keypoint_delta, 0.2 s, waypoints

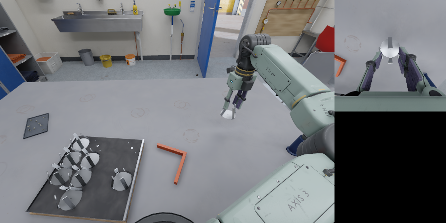R 283 405 496, 0 100 0, 96 0 27, 43. Base. Camera 552, 0 67 74, 100 0 0

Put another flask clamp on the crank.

R411481478503501511494501488 B500500500
